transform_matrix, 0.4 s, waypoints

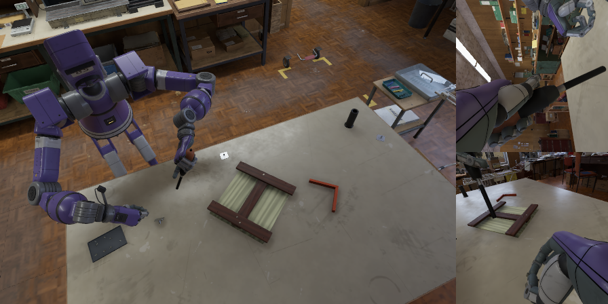R 541 -83 143, -39 46 -80, 86 49 -14, 0, tips 18 40 106, 20 52 108, 7 45 64, -10 42 57. L 637 145 303, 84 11 -53, -29 92 -26, 0, tips 66 -96 78, 21 -30 73, 5 -26 65, -11 -25 60. Base. Camera 1162 -44 1119, -51 33 -79, 60 80 -5
right matrix: -0.321 0.861 -0.394 0.541 0.742 0.487 0.460 -0.083 0.588 -0.144 -0.796 0.143; gripper: 0.000; thumb: 0.018 0.040 0.106; index: 0.020 0.052 0.108; middle: 0.007 0.045 0.064; ring: -0.010 0.042 0.057
left matrix: -0.461 -0.289 0.839 0.637 -0.376 0.920 0.110 0.145 -0.803 -0.265 -0.533 0.303; gripper: 0.000; thumb: 0.066 -0.096 0.078; index: 0.021 -0.030 0.073; middle: 0.005 -0.026 0.065; ring: -0.011 -0.025 0.060
base: 0.000 0.000 0.000

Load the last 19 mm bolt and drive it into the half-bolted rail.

right matrix: -0.080 0.902 -0.425 0.549 0.652 0.370 0.662 -0.037 0.754 -0.225 -0.617 0.148; thumb: 0.018 0.043 0.104; index: 0.020 0.049 0.106; ring: -0.010 0.042 0.058
left matrix: -0.500 -0.269 0.823 0.641 -0.459 0.888 0.011 0.143 -0.734 -0.372 -0.568 0.300; thumb: 0.065 -0.096 0.079; index: 0.021 -0.030 0.069; middle: 0.005 -0.029 0.061; ring: -0.011 -0.028 0.055
